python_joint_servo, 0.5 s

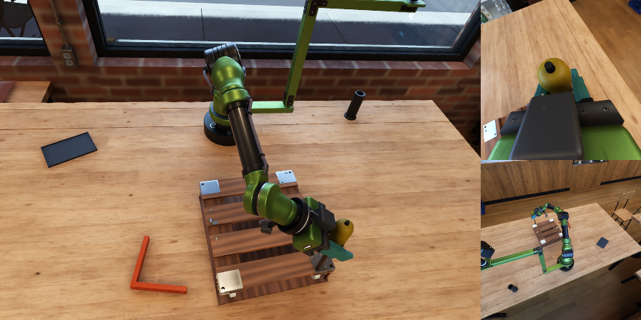R joints 15 46 26 69 23 71 -115, 570 172 206, 17 81 -56, 98 -21 0, 40. Camera 837 -120 778, -66 14 -74, 12 99 8
arm.servo_j([0.260, 0.804, 0.446, 1.199, 0.394, 1.232, -2.015])
arm.gripper.move(0.040)

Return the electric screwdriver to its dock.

arm.servo_j([0.257, 0.800, 0.445, 1.184, 0.380, 1.256, -2.009])
arm.gripper.move(0.024)
